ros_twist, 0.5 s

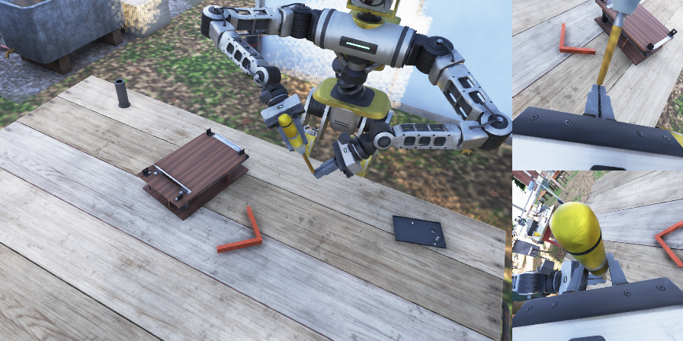R 501 -32 261, 48 71 -52, 51 -71 -49, 33. L 459 35 144, 36 -63 -68, -87 -50 0, 2. Base. Camera 1273 182 921, -66 -28 -70, -44 90 6

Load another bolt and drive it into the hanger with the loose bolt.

right_twist: {linear: {x: 0.000, y: 0.000, z: -0.001}, angular: {x: 0.01, y: 0.00, z: 0.00}}
right_gripper: {position: 0.024}
left_twist: {linear: {x: 0.001, y: -0.005, z: 0.003}, angular: {x: 0.00, y: 0.00, z: 0.00}}
left_gripper: {position: 0.000}
cmd_vel: {linear: {x: 0.000, y: 0.000}, angular: {z: 0.000}}
